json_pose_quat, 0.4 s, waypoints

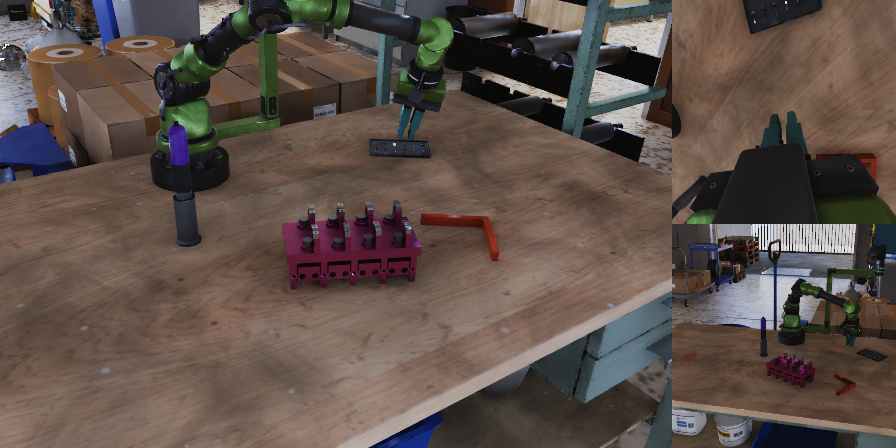R 292 365 134, -29 -1 -96, 58 79 -18, 11. Camera 1270 -463 631, -72 49 -49, 55 84 2
{"arm": {"position": [0.292, 0.365, 0.134], "rotation": [0.137, -0.318, -0.937, 0.050], "gripper": 0.011}}

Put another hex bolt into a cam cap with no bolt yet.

{"arm": {"position": [0.175, 0.450, 0.095], "rotation": [0.262, -0.267, -0.927, -0.036]}}
